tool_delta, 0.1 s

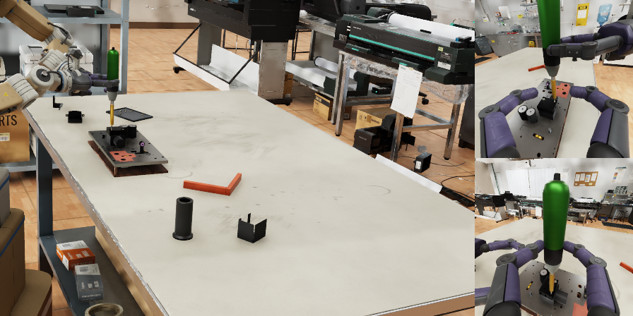R -331 461 1931, 69 9 72, 72 0 -69, 27, tips 0 -22 145, 0 21 146. L -371 512 1977, 71 18 -68, -70 0 -72, 47, tips 0 32 130, 0 -31 131. Base. Camera 1457, 3 33 94, 100 -8 0

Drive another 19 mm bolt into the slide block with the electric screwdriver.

R499500500500500500485t500528487i500461478 L500500500500500500501t500500500i500500500
